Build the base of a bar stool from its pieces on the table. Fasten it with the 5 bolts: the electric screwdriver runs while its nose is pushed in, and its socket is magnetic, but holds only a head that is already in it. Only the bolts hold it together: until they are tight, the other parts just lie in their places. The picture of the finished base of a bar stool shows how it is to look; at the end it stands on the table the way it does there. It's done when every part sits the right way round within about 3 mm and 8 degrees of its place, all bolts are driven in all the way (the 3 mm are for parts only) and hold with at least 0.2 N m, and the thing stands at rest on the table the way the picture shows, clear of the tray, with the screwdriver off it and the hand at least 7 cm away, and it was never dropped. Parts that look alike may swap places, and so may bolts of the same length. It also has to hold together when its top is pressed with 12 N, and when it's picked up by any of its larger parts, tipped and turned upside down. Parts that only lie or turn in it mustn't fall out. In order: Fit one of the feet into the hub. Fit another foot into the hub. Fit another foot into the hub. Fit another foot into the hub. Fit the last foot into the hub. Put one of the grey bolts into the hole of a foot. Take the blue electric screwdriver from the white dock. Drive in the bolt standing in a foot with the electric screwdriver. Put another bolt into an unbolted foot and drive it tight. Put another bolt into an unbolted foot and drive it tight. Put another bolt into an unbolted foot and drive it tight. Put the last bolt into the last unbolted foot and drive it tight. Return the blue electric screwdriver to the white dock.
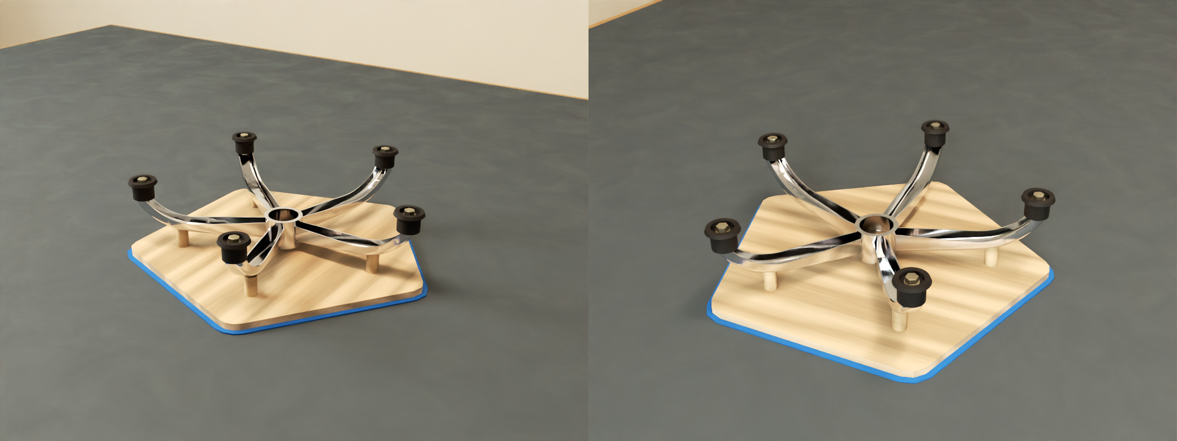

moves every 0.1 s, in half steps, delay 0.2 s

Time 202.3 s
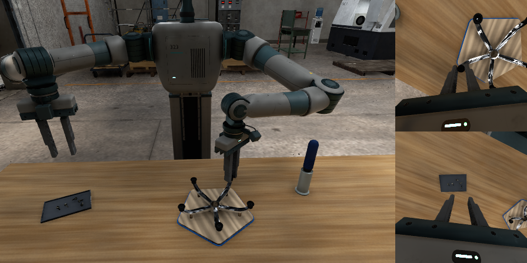C527 R401594397500600500597500524040e346542460 L530631410500600500431500428022e609566440

hold
hold
L502498500
L502502500
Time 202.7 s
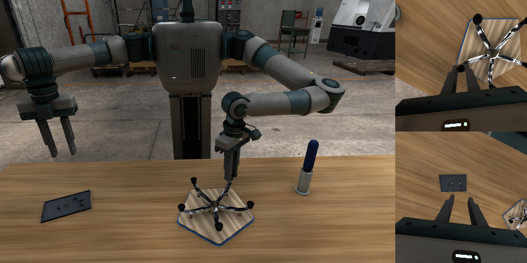C527 R401594397500600500597500524040e346542460 L530629410500600500431500428022e609565440

L502504500
L502506500
L502506502
L502506502
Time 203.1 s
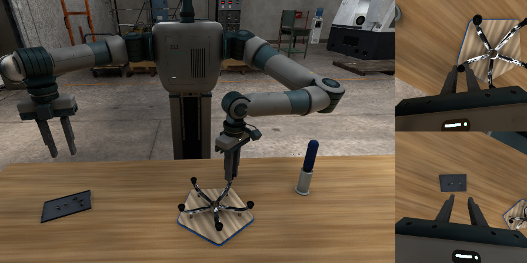C527 R401594397500600500597500524040e346542460 L530630410500600500431500428022e609565440

L502506502
hold
hold
hold
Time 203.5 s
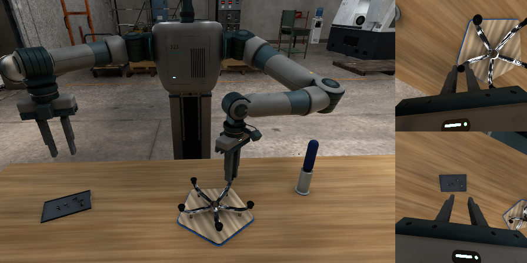C527 R401594397500600500597500524040e346542460 L530630410499600500431500428022e609565440

hold
hold
hold
hold
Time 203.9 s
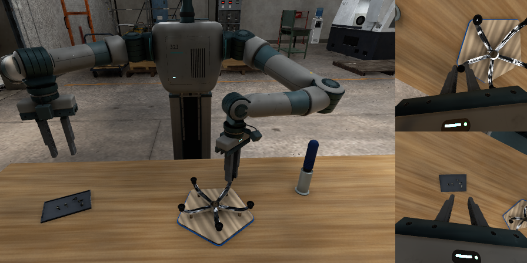C527 R401594397500600500597500524040e346542460 L530630410499600500431500428022e609565440

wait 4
L502504502
hold
hold
L502498504
L500492506
L500488508
hold
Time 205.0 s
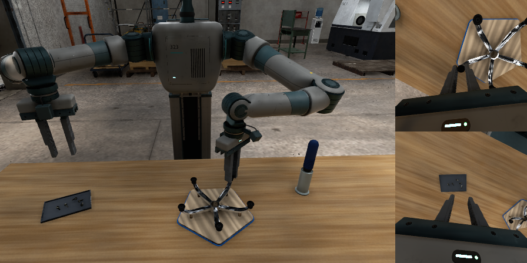C527 R401594397500600500597500524040e346542460 L530630410500600500431500428022e609565440

L502494504
L502502502
L502504500
L502506500
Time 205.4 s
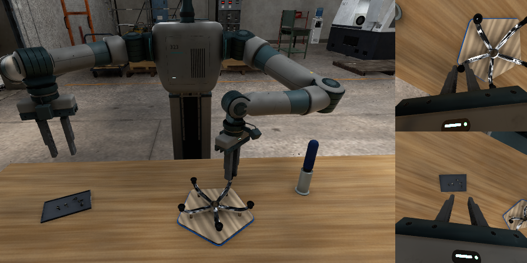C527 R401594397500600500597500524040e346542460 L530629411500600500431500428022e609565440

L502506500
L502506500
L504506502
hold
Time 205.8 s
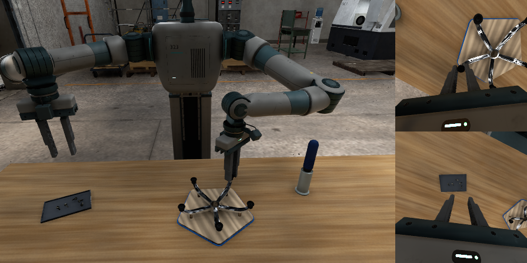C527 R401594397500600500597500524040e346542460 L530630410499600500431500428022e609565440

L502502502
hold
hold
hold
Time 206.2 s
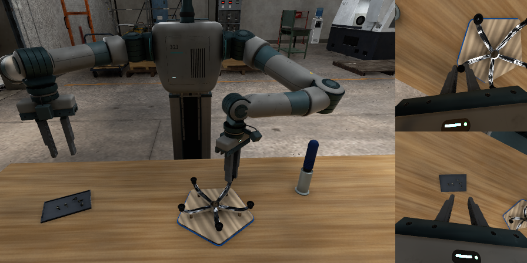C527 R401594397500600500597500524040e346542460 L530631410499600500431500428022e609566440

hold
L502500502
L502502502
hold
L502502504
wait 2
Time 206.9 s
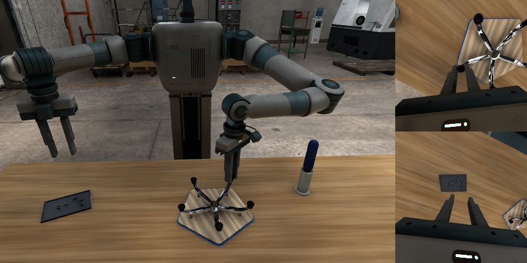C527 R401594397500600500597500524040e346542460 L530631410499600500431500428022e609566440

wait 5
L502500502
L500502502
L500502502500500500515
L500502502500500500508
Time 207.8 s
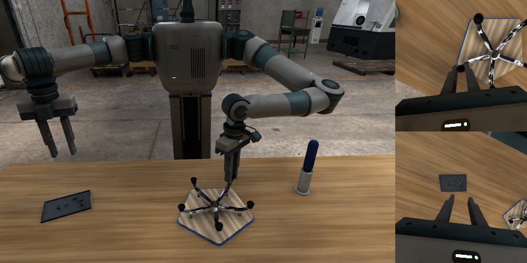C527 R401594397500600500597500524040e346542460 L530632410499600500431500428022e609566441

hold
hold
L502494502
L500484502
L500478500
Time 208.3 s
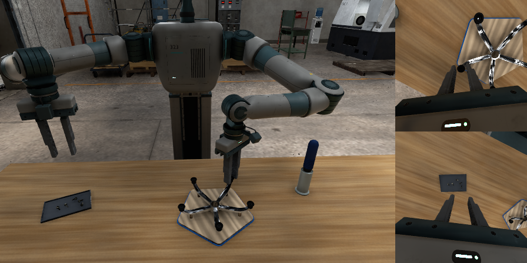C527 R401594397500600500597500524040e346542460 L530632410499600500431500428030e609566440

L500476500
L502480500
L502486502
L502492502500500500479
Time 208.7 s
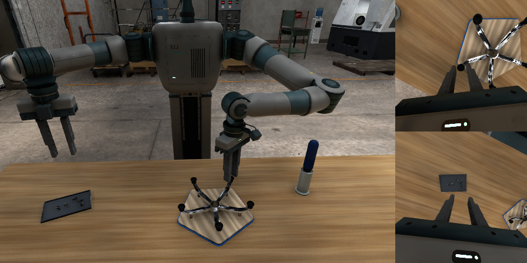C527 R401594397500600500597500524040e346542460 L530629410499600500431500428030e609564440

hold
L500502502
L500510502
L500514502
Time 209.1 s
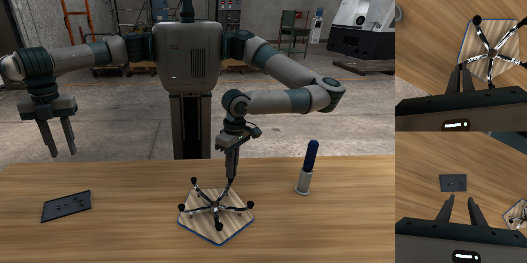C527 R401594397500600500597500524040e346542460 L530628410500600500431500428007e609564440

L502514502
L502510502
L502510502
hold
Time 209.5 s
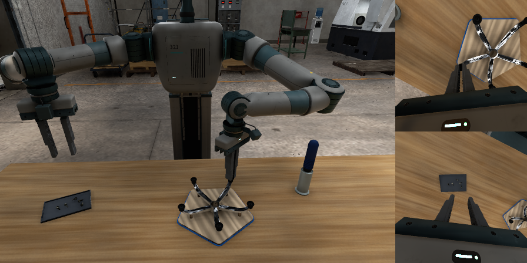C527 R401594397500600500597500524040e346542460 L529630410499600500431500428007e609565440

hold
hold
hold
hold
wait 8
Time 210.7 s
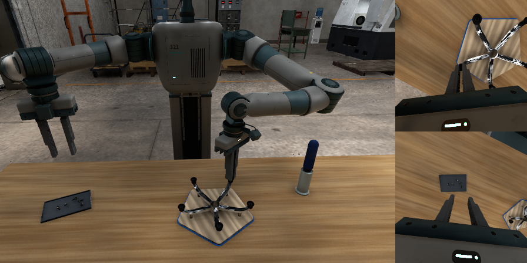C527 R401594397500600500597500524040e346542460 L529630410499600500431500428007e609565440

hold
hold
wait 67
R500502502500502500500 L508506502
R494522502500514500500 L524494502
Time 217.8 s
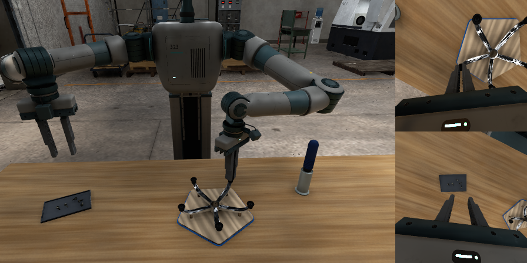C527 R401594397500600500597500524040e346542460 L529630410499600500431500428007e609565440

R486546502500530500500 L546478503
R478574502500552500500 L576454501
R474586500500568500488 L592430501
R474584500500578500500 L602412501
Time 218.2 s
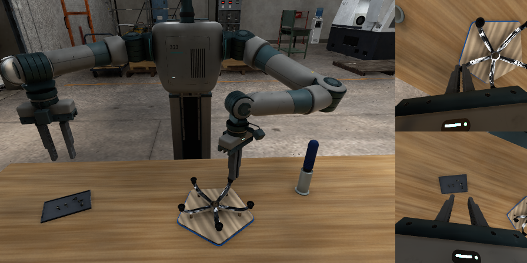C527 R398602397501600500600499505040e345544462 L537626410499600500431500428007e614563443

R478568500500582500500 L602404503
R486546500500582502500 L600400503
R490526500498584502500 L600400503
R494512500498584500500 L600398503
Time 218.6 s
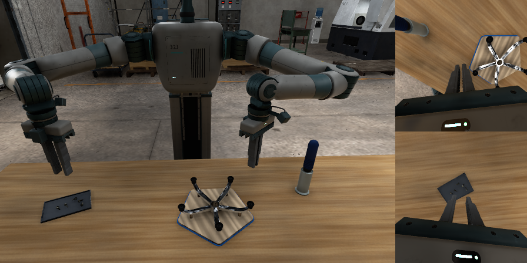C527 R395613396500600500592500460028e344550464 L554610410499600500431499428007e626553451

R494506500498584500500 L604398503
R494504500500584500500 L604400503
R494504500500584500500 L604406503
R496504500500584500500 L604420503
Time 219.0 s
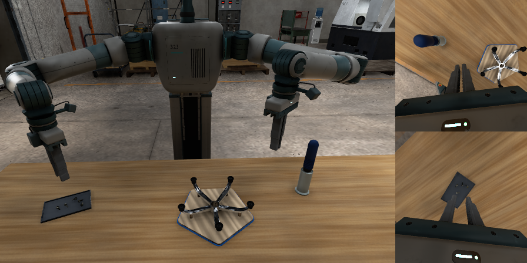C527 R394615396500600500567500426028e343551465 L568596410499600500431499428007e636544460

R496506502500582500500 L604436501500500498533
R496506502500582500500 L598458501
R496506502500582500500e500502498 L586474501e527482542
R494504502500584500500 L566488501
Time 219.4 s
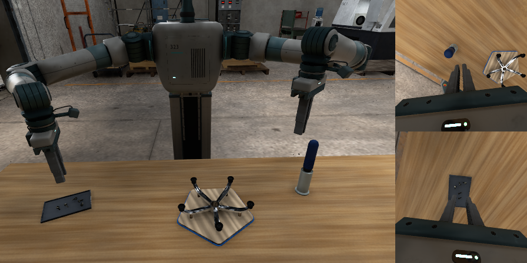C527 R393616396500600500525500403028e344552465 L585584410499600500431499428039e643538469

R494504502500584500500 L546496501
R494504502500584500500 L526496500
R494504502500584500500
R494504500500584500500
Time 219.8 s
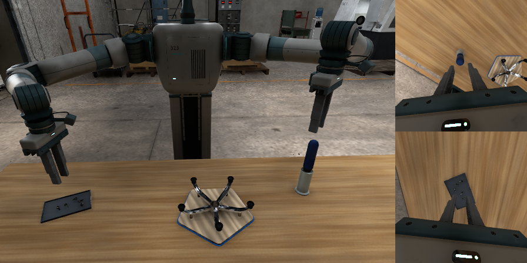C527 R392617395500600500478500403028e343553466 L595583410500600500431500428040e646537475

R494504502500584500500
R496504502500584500500
R496504502500584500500
R494504502500584502500
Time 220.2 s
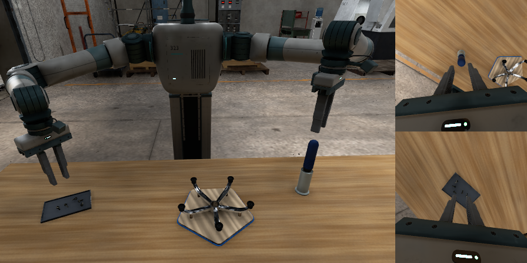C527 R391618395500600500435500424028e343554466 L595583410500600500431500428040e646537475

R494506502500584502500
R494506500498584502500
R494506500498582500500
R494504500498582500500
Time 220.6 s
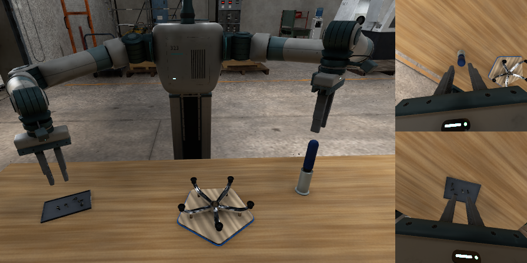C527 R390619395500600500405500469028e343555466 L595583410500600500431500428040e646537475

R494504502500584500500
R494504502500584500500e502502498
R494504502500584500500
R494502500500584500500
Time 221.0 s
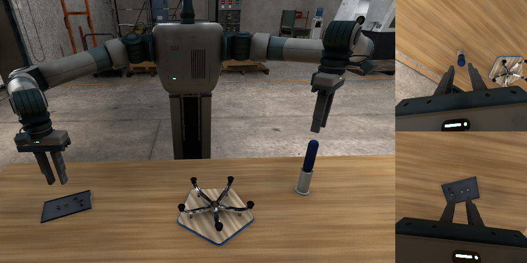C527 R389620395500600500401500510028e343556467 L595583410500600500431500428040e646537475

R494502500500584500500
R496502500500584500500
R496504500500584500500
R496504500500584500500
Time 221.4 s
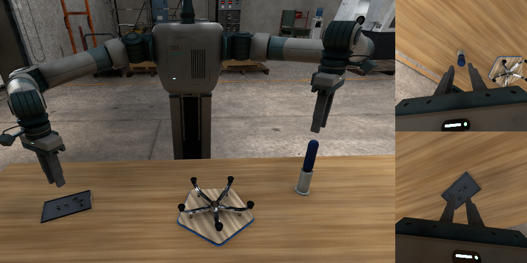C527 R388620395500600500420500560028e343557467 L595583410500600500431500428040e646537475

R494506500500584500500
R494504502500582500500
R494504502500582500500
R496504502500584502500
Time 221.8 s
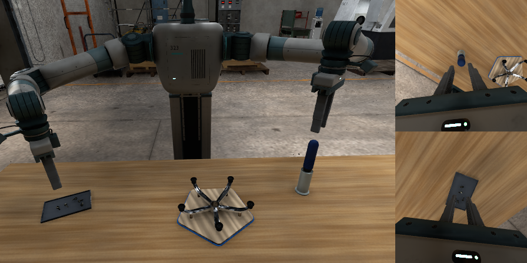C527 R387622395500600500452500588028e343558468 L595583410500600500431500428040e646537475

R494506502500584502500
R494510502500580500500
R492516502500574500500
R490524502500564500500
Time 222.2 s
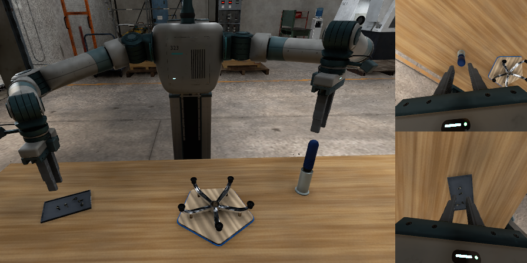C527 R386623395500600500497500600028e343560468 L595583410500600500431500428040e646537475

R488534500500556500500e502510502
R486544500498550500500
R482554500498548500500
R482560500500546500500
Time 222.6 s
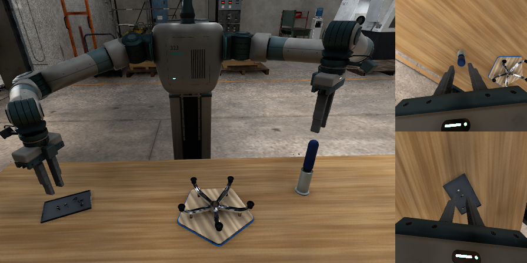C527 R384629395500600500535500594028e343561469 L595583410500600500431500428040e646537475

R482562500500542500500
R486552498500534500500
R488540500500524502500
R492522502500514500500
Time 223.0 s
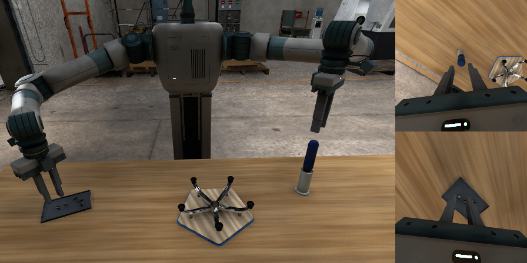C527 R382638394500600500554500584028e344565470 L595583410500600500431500428040e646537475

R496510502
R500502502498502500500
hold
hold
